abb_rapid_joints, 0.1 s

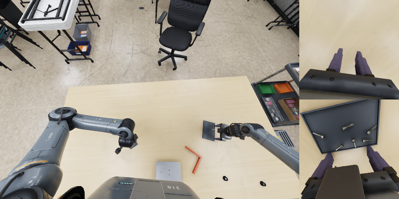R joints 23 75 -68 86 -45 -12 14, 295 -545 17, 0 -3 -100, 98 -19 1, 94. L joints 51 32 -101 125 -83 -45 129, 197 117 97, -1 -1 -100, 81 59 -1, 36. Torso joints 521. Base. Camera 216 2 868, 36 2 -93, 7 -100 0
T_ROB_R: MoveAbsJ [23.1,75.3,-68.1,85.7,-45.1,-11.8,13.7], vmax, fine, tool0;
T_ROB_R: g_MoveTo 93.7;
T_ROB_L: MoveAbsJ [50.7,32.2,-100.6,124.5,-82.6,-45.1,128.7], vmax, fine, tool0;
T_ROB_L: g_MoveTo 35.6;
Set_torso [521.1];
Set_base [0.0,0.0,0.0];

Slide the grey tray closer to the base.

T_ROB_R: MoveAbsJ [26.2,73.3,-70.6,88.3,-46.4,-13.6,14.2], vmax, fine, tool0;
T_ROB_R: g_MoveTo 93.6;
T_ROB_L: MoveAbsJ [50.7,32.7,-100.6,124.8,-82.5,-45.1,128.5], vmax, fine, tool0;
T_ROB_L: g_MoveTo 36.0;
Set_base [-0.1,0.0,0.0];
